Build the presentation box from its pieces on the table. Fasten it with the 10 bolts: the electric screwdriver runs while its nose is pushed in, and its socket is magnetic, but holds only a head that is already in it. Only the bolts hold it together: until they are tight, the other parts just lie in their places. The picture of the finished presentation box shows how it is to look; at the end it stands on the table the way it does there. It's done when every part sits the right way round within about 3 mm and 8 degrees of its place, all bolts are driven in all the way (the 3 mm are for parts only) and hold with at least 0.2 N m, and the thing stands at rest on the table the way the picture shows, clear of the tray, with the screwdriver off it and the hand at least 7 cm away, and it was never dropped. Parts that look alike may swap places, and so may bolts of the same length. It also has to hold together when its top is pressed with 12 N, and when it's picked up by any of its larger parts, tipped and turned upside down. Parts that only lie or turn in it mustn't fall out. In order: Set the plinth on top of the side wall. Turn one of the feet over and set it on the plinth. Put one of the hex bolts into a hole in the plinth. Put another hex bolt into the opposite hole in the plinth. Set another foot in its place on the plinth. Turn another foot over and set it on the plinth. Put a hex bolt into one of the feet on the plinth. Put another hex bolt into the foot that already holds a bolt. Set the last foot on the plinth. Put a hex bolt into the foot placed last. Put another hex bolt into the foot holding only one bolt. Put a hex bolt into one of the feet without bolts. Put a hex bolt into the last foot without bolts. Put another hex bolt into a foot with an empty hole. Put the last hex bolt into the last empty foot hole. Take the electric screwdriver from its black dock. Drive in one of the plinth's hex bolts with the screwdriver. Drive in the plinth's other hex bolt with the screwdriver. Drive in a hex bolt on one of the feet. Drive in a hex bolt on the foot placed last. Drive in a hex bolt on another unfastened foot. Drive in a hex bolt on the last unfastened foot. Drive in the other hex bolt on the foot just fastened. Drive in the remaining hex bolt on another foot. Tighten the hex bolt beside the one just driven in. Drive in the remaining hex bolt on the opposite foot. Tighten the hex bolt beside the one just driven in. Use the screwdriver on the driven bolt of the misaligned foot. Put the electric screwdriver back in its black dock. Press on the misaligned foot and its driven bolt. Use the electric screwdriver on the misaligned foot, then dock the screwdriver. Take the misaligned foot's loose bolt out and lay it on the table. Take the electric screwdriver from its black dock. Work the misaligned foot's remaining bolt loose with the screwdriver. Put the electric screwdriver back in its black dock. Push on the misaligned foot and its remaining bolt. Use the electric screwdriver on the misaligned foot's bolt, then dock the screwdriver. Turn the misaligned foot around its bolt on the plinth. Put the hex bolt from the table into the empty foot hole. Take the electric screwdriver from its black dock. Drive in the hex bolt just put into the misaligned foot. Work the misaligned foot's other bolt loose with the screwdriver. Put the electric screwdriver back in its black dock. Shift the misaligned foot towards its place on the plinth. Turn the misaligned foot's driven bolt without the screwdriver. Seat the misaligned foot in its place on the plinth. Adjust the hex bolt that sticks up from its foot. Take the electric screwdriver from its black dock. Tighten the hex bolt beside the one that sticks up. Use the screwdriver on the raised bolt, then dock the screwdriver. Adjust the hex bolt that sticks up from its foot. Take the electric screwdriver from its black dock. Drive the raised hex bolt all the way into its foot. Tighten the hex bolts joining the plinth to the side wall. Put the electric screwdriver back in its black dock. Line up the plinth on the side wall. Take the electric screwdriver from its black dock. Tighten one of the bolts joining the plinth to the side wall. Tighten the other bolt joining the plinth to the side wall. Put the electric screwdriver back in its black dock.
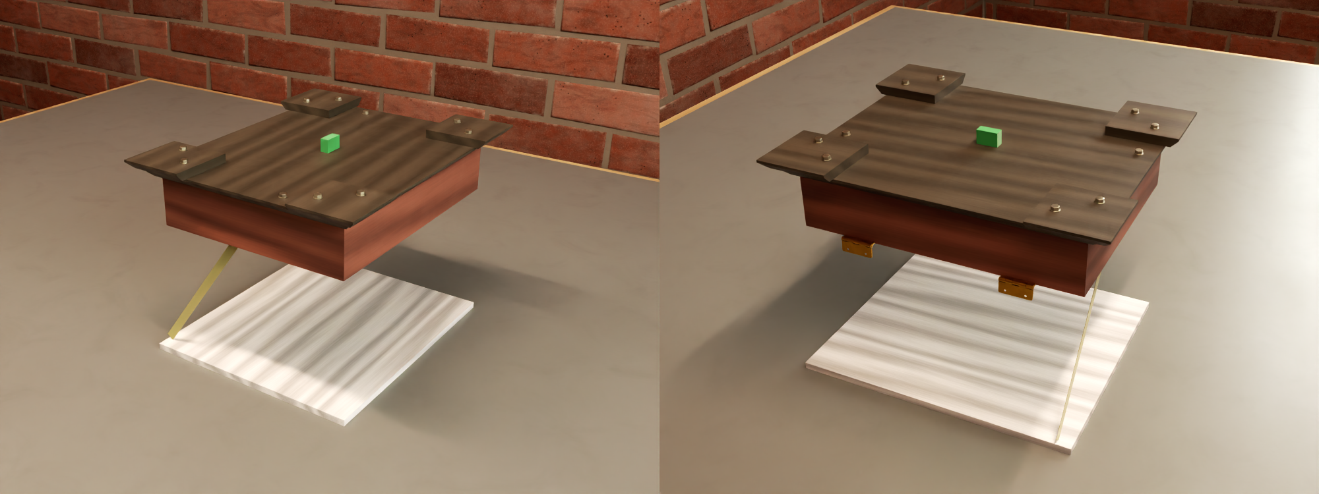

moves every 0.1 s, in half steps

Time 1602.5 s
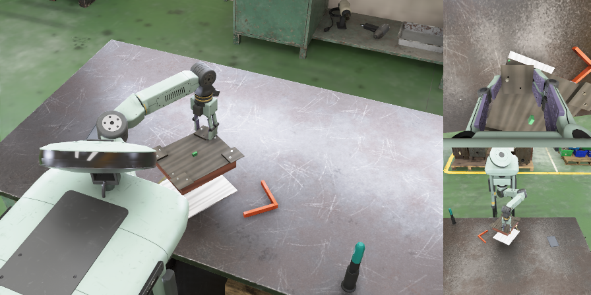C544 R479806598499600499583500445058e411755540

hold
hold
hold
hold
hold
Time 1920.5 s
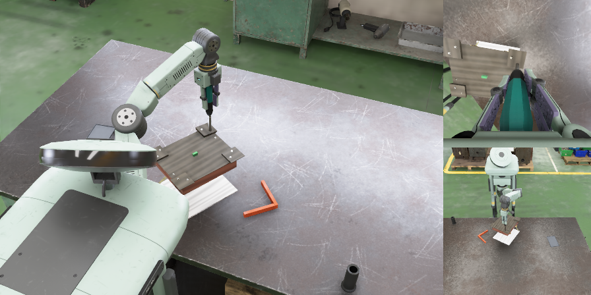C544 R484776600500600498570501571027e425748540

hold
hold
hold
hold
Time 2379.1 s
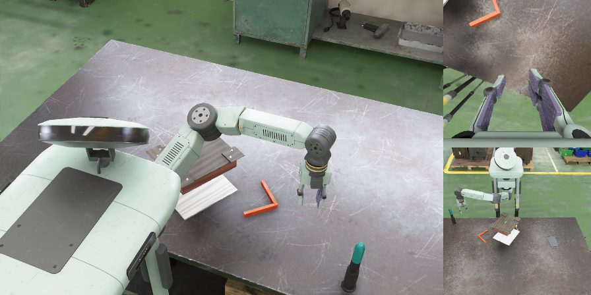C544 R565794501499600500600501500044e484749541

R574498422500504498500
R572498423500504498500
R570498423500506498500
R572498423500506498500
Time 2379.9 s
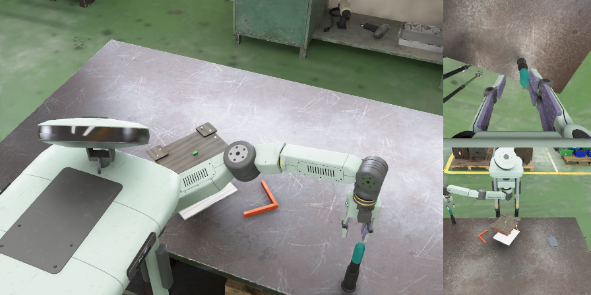C544 R593794470499600500600501494044e511754504

R535506466
R521506482
R509504494
hold
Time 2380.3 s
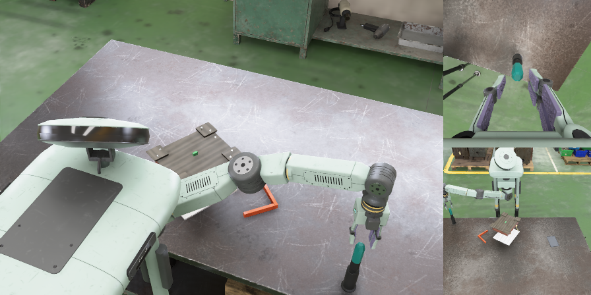C544 R597795466499600500600501494044e514756495

R500500500
hold
hold
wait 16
R500502500
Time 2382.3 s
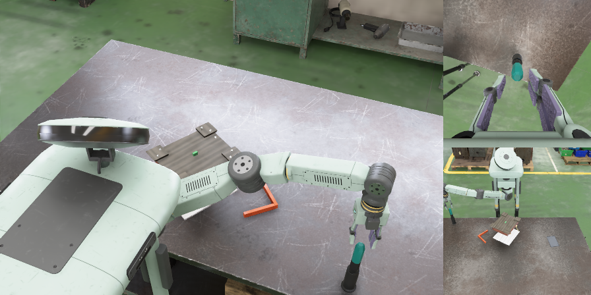C544 R597795466500600500600500494044e514756495

R500508500
R500518500500502500500
R500528500
R500538500
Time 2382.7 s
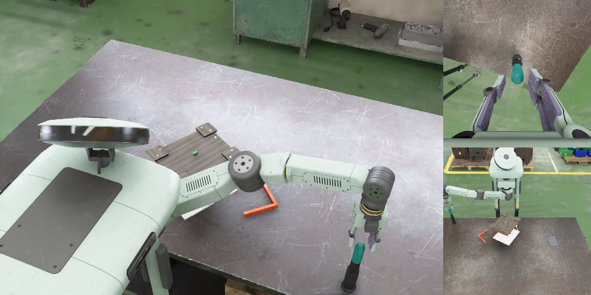C544 R597798466500600500600500493044e514757497

R500550500
R500560500
R500564500
R500566500
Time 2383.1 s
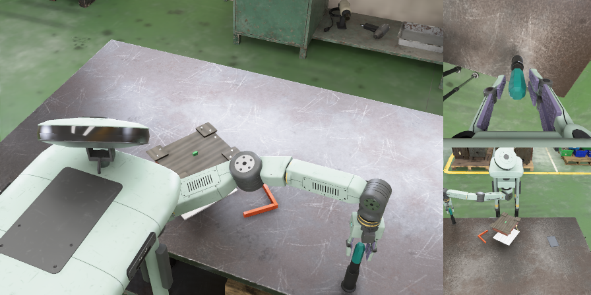C544 R597811466499600500600501493044e515762502

R500562500
R500552500
R500540500
R500528500
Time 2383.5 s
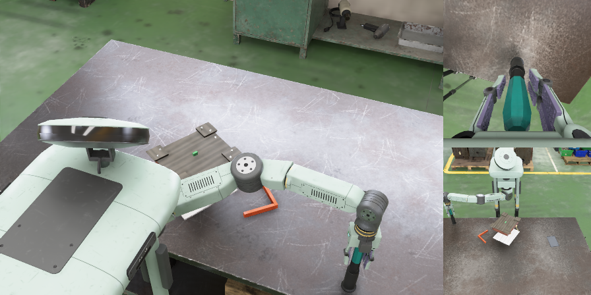C544 R597821466499600500600501493044e515766505

R500518500
R500508500
hold
hold
R500500500500500500460
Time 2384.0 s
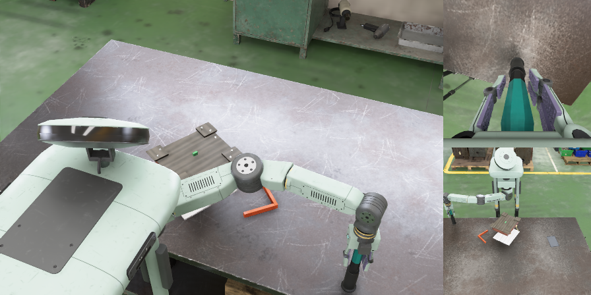C544 R597823466499600500600500493044e515768505

R500500500502500500460
R500500500502500500460
R500500500500500500464
R500500500
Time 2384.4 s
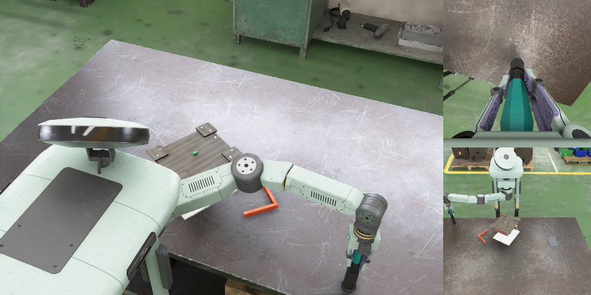C544 R597823466500600500600500493027e515767505

hold
hold
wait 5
R500496500
R500488500
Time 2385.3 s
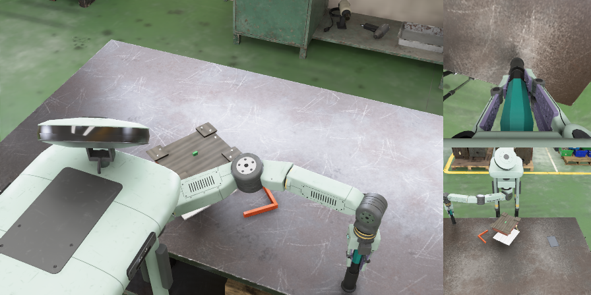C544 R597823466500600500600500493027e515767505

R500472500
R500452500
R498438500
R498432498
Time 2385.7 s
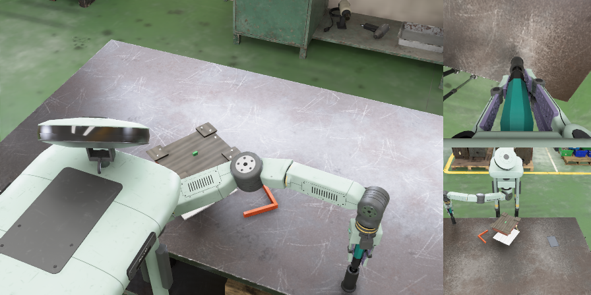C544 R597815466500600500600500493027e515764504

R500430498
R502432498
R497436505500502500500
R485444517500504500500
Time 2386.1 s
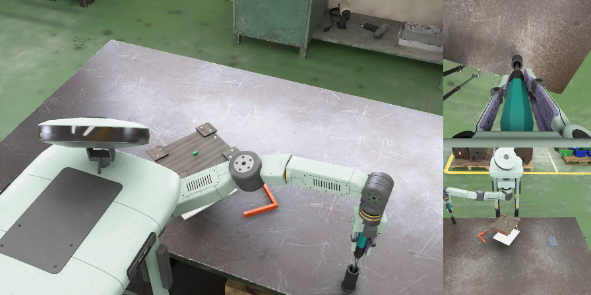C544 R596801466500600500600500492027e514759499

R470454536500508500500
R453466555500512500500
R437474572500512500500
R430482579500510502500
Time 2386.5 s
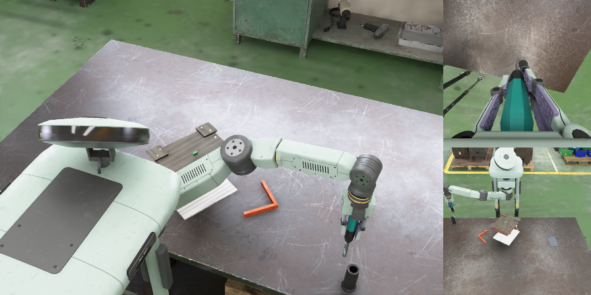C544 R590795474500600500599500486027e507753513

R427482584500510502500
R427484584498510502500e436490588
R427484584498508502500
R427484584500506502500
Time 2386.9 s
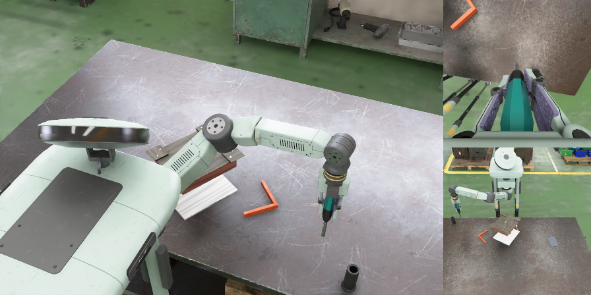C544 R575791491500600500598500480027e494750532

R425482584500506502500
R425482582500506502500
R427484582500506502500
R429484581500506502500
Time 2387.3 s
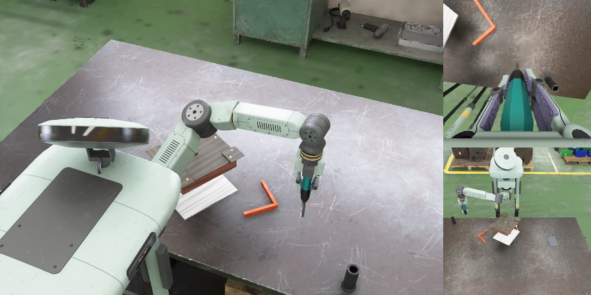C544 R558788510500600500597500475027e477747545

R428484579498506502500
R429482581498506502500
R429482581500506502500e424508540
R429480581500506500500
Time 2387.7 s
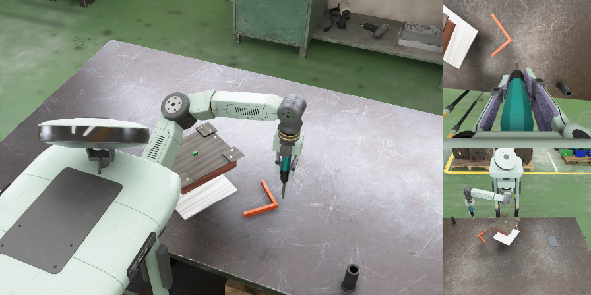C544 R544784527500600500596500471027e461748554

R431480581500506500500
R429476583500506502500
R429472583500506502500
R431468581500504502500
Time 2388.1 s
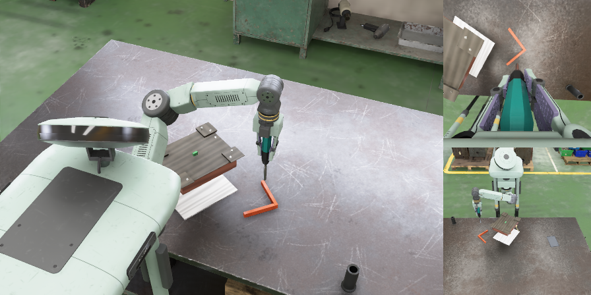C544 R529780544500600500594500466027e445749559

R432468579500504500500
R430468579500506500500
R429470581500508500500
R432478579500506502500e452512504
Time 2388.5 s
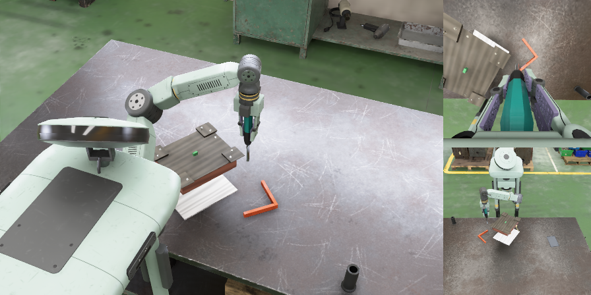C544 R515773561501600499593499462027e433749561

R430486579502506502500e449506501
R429494581502508502500e442492492
R429496581500508500500
R427496584500508500500
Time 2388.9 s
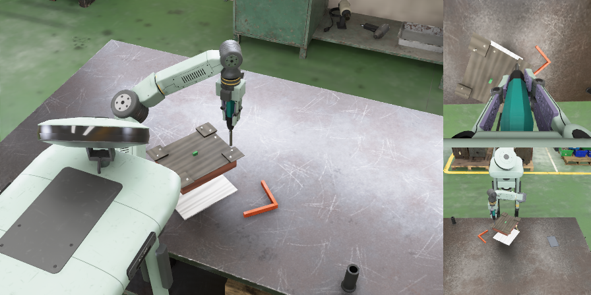C544 R501772578500600500591500458027e421750560

R433496581500510500500
R434494576500512502500e468502493
R440494565500512502500
R456492548502512500500e480492491
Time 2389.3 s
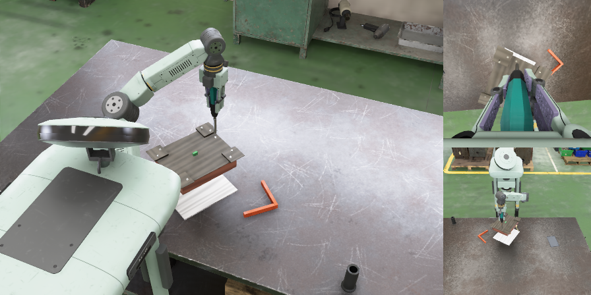C544 R487771593500600499587500451027e415751560

R471494533502512500500
R483496521502508500500
R490498512500506500500
R495498505500502500500
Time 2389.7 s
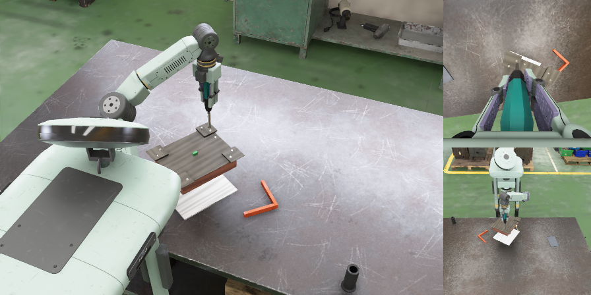C544 R483770598500600500584500445027e413751559

hold
hold
hold
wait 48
R502502502
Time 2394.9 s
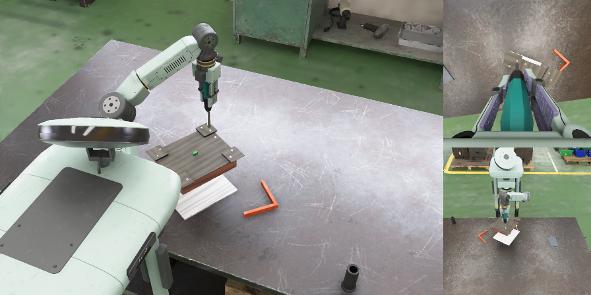C544 R483770599500600500584500445027e413751559

R503506506
R505510507
R505512507
R503512508
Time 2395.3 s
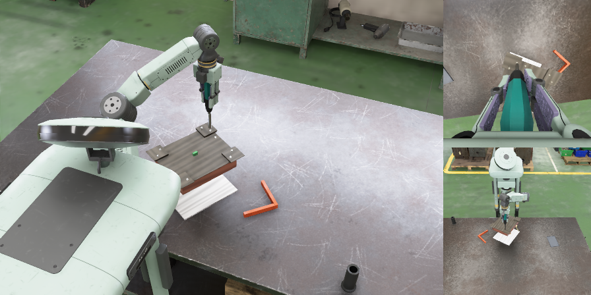C544 R484772600500600500584500445027e413752560

R501512506
R500510502
R502508500
R500504500
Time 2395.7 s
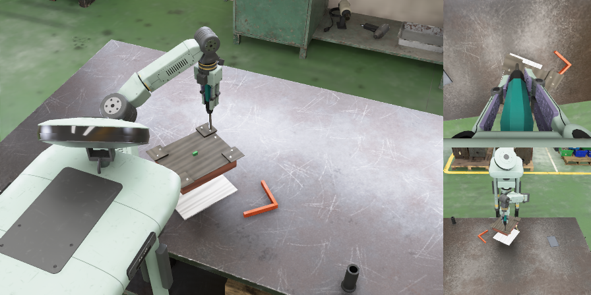C544 R484775601500600500584500445027e413753560

R500502500
hold
R500500498
hold
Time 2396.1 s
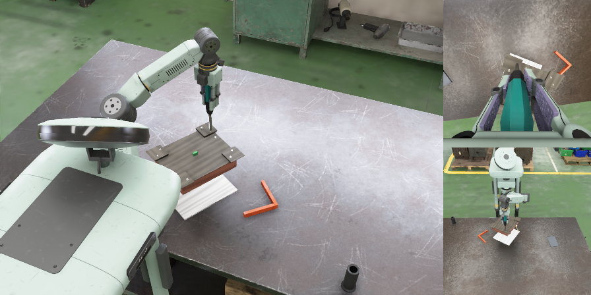C544 R484776601500600500584500445027e413753560

R500500500
hold
hold
hold
hold
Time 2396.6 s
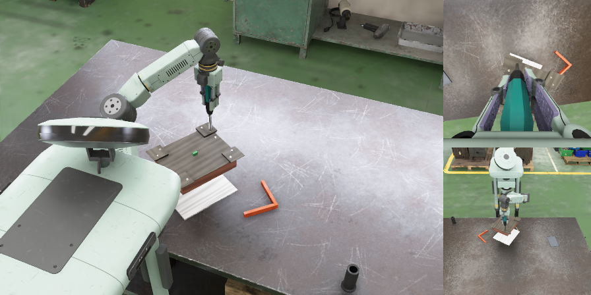C544 R484776601500600500584500445027e413753560

hold
hold
R500500500500504502500
R500500500500522502500
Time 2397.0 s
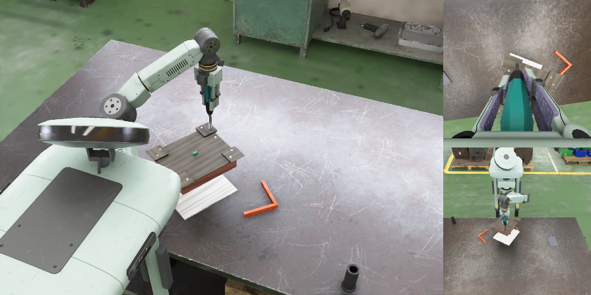C544 R484776601500600500584500445027e413753560

R502500500500540500500e502498500
R502500498500548500500e497486492
R500500498500548500500
R500498498500548500500
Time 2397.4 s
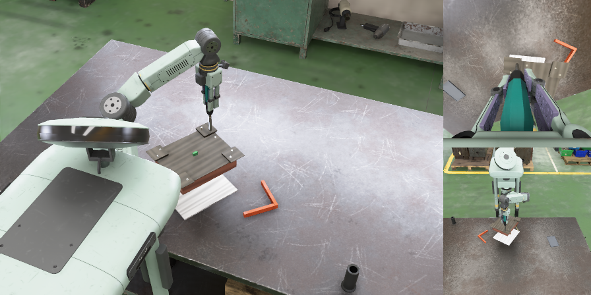C544 R484776600499600500562500422027e413752559

R498498500500548498500
R498498500500548498500
R498498500500550500500
R500498502500548500500
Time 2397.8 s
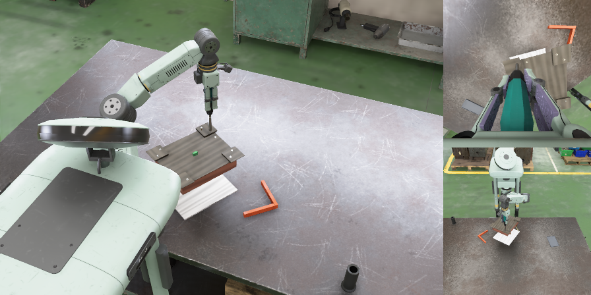C544 R484776600500600500532500405027e413754560

R502498502500548500500e501488496
R502498502500548500500e498478490
R502498500502548500500
R502498498502548500500
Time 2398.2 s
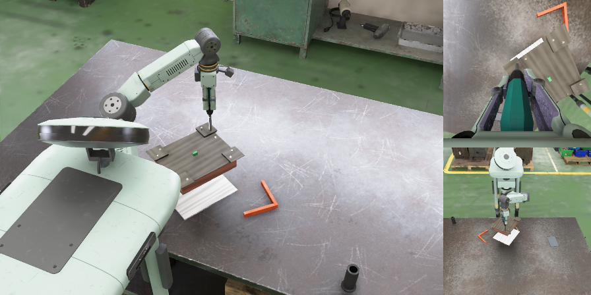C544 R484776600500600500498500400027e413752560

R500498498502544500500
R500498500502528498500
R500498500500510498500
hold
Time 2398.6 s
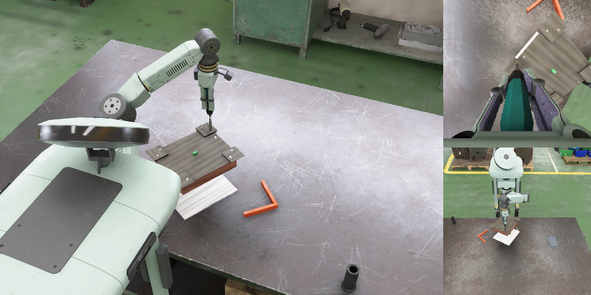C544 R484776600500600500477500403027e413753560

hold
hold
hold
hold
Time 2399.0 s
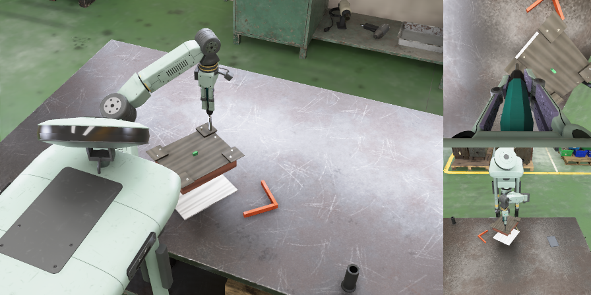C544 R484776600500600500477500403027e413753560

hold
hold
hold
hold
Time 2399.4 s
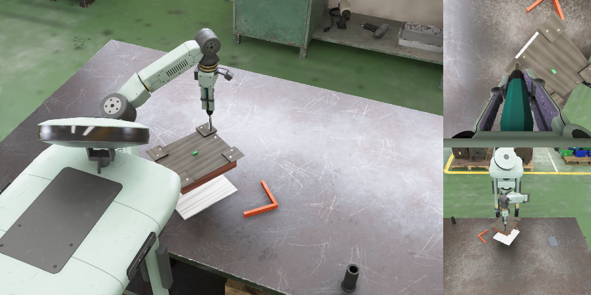C544 R484776600500600500477500403027e413753560

hold
hold
hold
hold
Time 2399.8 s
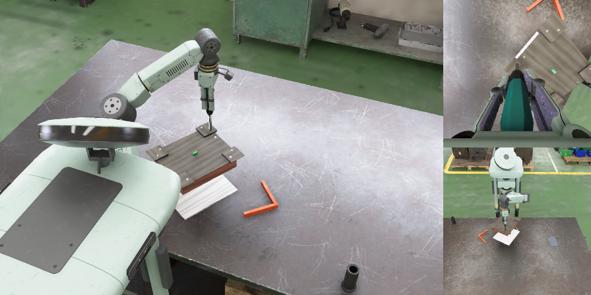C544 R484776600500600500477500403027e413753560

hold
hold
hold
hold
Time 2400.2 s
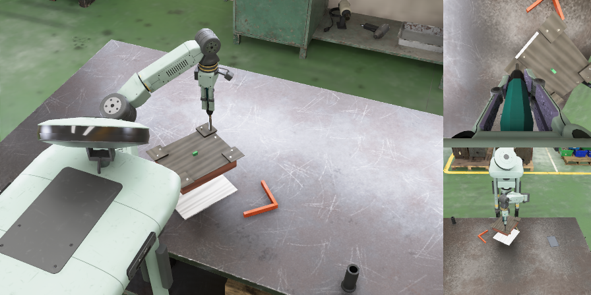C544 R484776600500600500477500403027e413753560

hold
hold
hold
hold
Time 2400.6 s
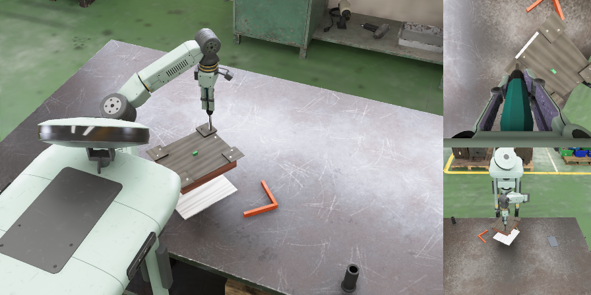C544 R484776600500600500477500403027e413753560

hold
hold
hold
hold
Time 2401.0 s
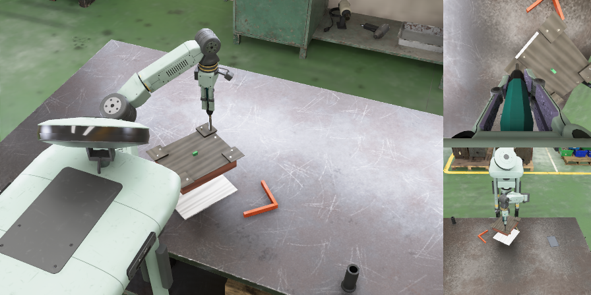C544 R484776600500600500477500403027e413753560

hold
hold
hold
hold
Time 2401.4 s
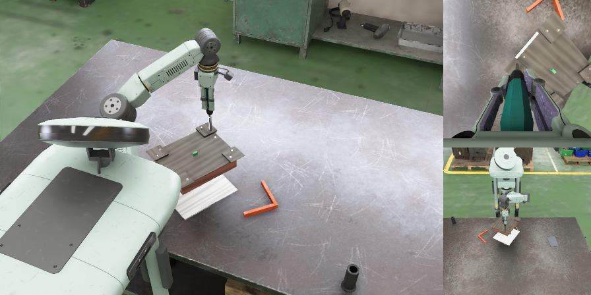C544 R484776600500600500477500403027e413753560

hold
hold
hold
hold
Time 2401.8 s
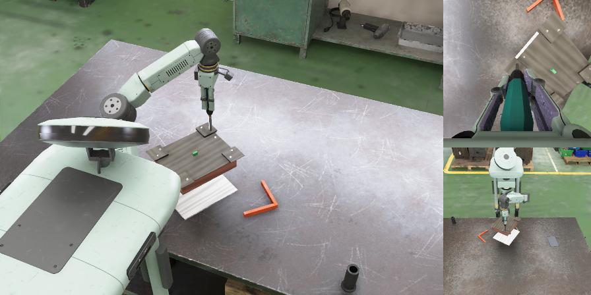C544 R484776600500600500477500403027e413753560

hold
hold
hold
hold
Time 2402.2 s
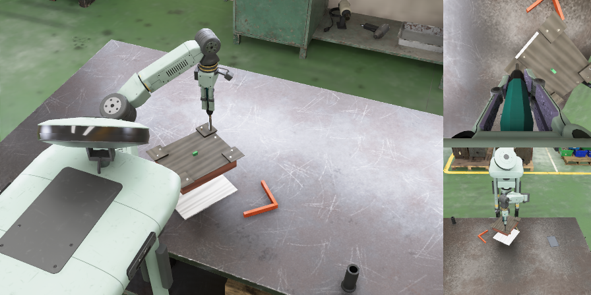C544 R484776600500600500477500403027e413753560

hold
hold
hold
hold
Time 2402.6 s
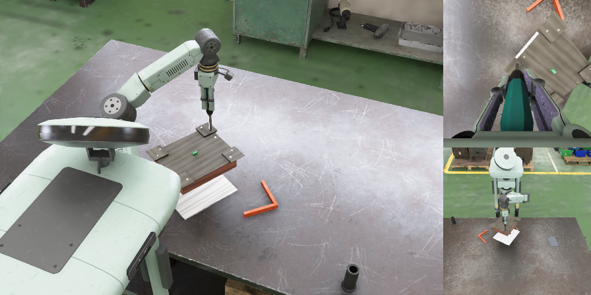C544 R484776600500600500477500403027e413753560

hold
hold
hold
hold
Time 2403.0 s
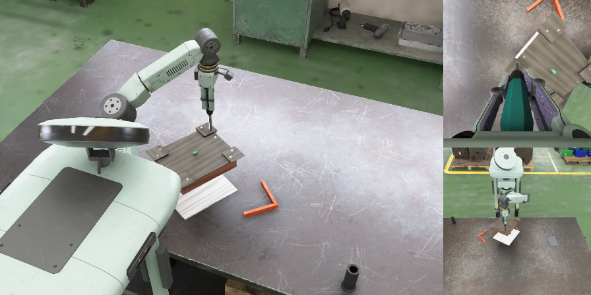C544 R484776600500600500477500403027e413753560

hold
hold
R500496500
R500492500
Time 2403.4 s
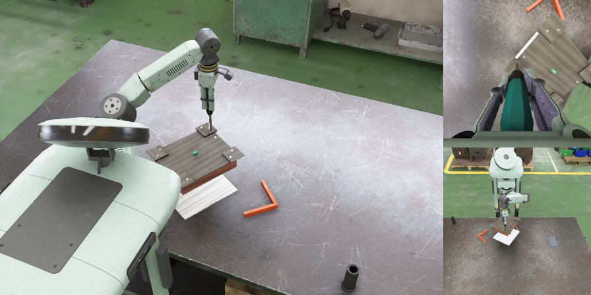C544 R484776600500600500477500403027e413753560

R500490500
R500490500
R500492500
hold
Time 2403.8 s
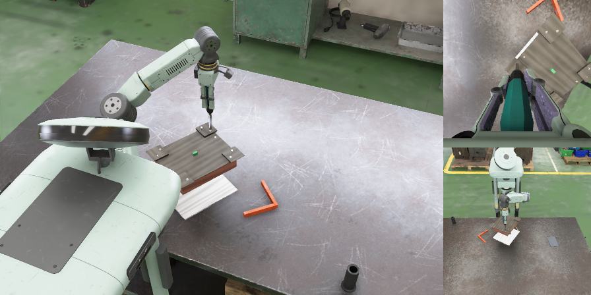C544 R484774600500600500477500403027e413752560

hold
hold
hold
hold
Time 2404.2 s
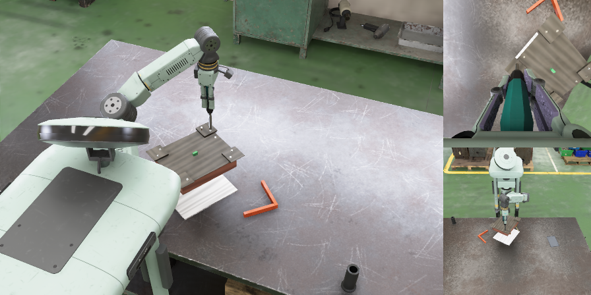C544 R484774600500600500477500403027e413752560

hold
hold
hold
hold
